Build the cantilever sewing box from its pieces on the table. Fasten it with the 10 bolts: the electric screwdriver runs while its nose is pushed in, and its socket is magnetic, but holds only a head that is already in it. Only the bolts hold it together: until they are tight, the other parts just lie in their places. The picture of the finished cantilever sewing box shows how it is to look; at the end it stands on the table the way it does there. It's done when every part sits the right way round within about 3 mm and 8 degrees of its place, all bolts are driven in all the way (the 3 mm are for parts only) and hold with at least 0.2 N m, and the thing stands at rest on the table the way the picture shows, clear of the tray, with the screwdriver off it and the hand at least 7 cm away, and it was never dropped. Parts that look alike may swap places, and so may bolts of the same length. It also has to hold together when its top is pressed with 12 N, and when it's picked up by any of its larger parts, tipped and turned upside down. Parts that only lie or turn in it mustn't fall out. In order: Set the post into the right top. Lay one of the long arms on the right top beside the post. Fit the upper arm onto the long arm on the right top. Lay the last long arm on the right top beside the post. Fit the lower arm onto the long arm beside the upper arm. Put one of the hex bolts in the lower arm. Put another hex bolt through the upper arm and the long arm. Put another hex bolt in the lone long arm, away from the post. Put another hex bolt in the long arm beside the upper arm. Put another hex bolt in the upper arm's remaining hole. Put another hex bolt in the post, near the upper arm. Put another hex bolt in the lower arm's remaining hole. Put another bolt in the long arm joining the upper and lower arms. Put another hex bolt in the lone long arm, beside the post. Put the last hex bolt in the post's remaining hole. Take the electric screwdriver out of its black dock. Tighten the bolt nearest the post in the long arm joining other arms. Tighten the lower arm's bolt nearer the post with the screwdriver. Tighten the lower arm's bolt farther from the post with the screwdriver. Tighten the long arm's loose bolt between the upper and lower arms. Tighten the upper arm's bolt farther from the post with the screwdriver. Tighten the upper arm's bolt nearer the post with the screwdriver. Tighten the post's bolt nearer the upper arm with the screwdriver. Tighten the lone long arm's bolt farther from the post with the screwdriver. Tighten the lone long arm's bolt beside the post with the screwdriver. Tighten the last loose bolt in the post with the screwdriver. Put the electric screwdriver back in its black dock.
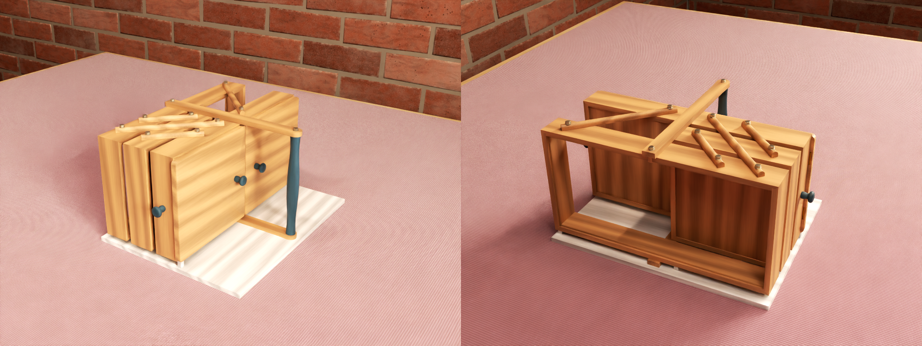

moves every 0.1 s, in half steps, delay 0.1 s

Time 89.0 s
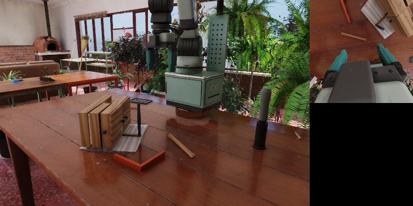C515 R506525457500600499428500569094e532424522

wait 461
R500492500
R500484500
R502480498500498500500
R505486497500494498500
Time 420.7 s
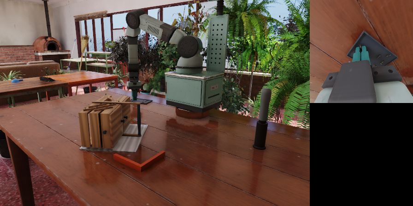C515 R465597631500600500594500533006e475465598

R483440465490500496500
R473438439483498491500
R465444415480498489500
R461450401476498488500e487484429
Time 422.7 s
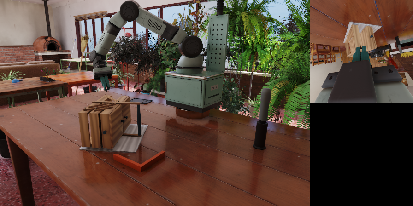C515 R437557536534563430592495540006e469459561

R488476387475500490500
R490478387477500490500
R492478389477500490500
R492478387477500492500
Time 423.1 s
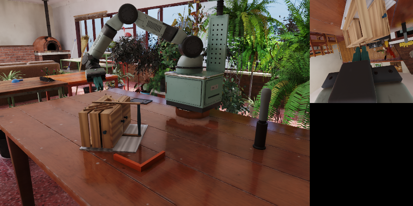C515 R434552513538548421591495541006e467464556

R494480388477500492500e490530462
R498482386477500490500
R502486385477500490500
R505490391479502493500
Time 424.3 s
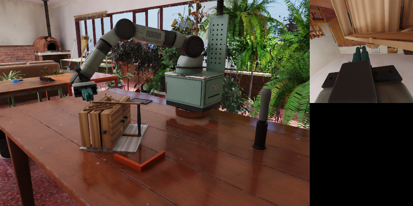C515 R436551463543515411590496543006e462485539

R500504500
hold
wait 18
R500502500
R500504500
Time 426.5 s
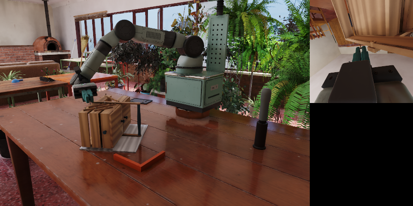C515 R436553463543515411590496543006e462486539

R498506500
R498508500
hold
R500504500
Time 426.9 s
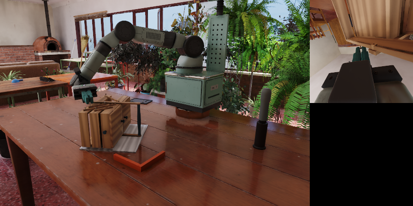C515 R436554463543515411590496543006e462487539

hold
hold
hold
hold
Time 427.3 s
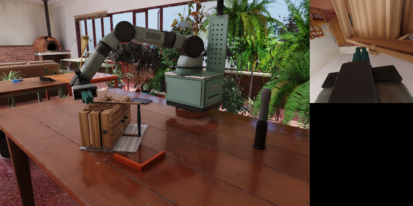C515 R435554463543514411590496543006e462487539

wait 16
R500502500
R500498500
hold
hold
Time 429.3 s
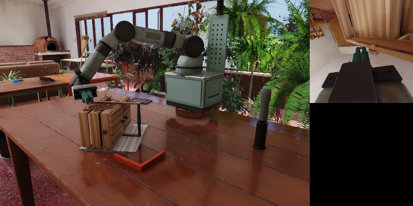C515 R436554463543515411590496543006e462487539

hold
R500504498
hold
hold
hold
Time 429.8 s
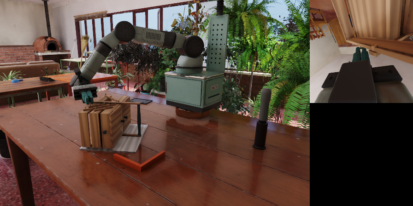C515 R436554463543515411590496543006e462487539

hold
hold
hold
R500502502
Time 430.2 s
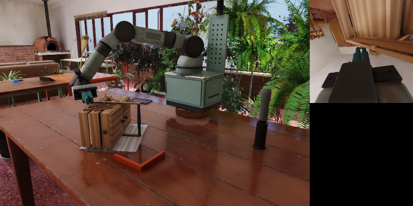C515 R436554463543515411590496543006e462487539

R500506502
R500508502
R498508502
hold
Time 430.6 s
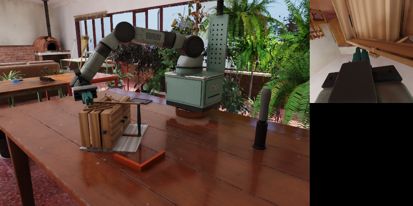C515 R435555463543515411590496543006e462488539

R500502500
hold
hold
hold
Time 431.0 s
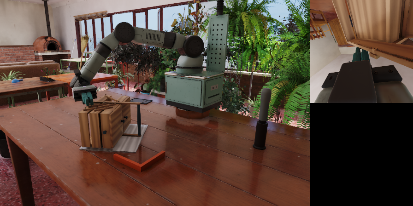C515 R435556463543515411590496543006e462488539

hold
hold
hold
hold
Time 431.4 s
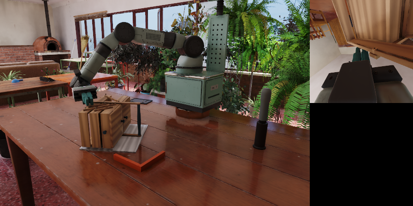C515 R435556463543515411590496543006e462488539

hold
hold
hold
hold
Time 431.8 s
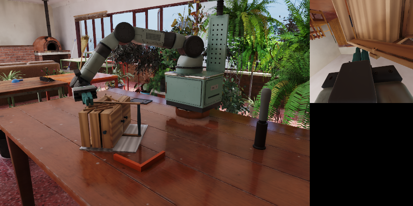C515 R435556463543515411590496543006e462488539

hold
hold
hold
hold
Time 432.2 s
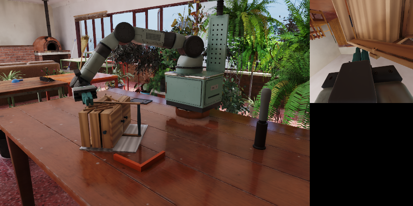C515 R435556463543515411590496543006e462488539

hold
hold
hold
R500500500500500500514
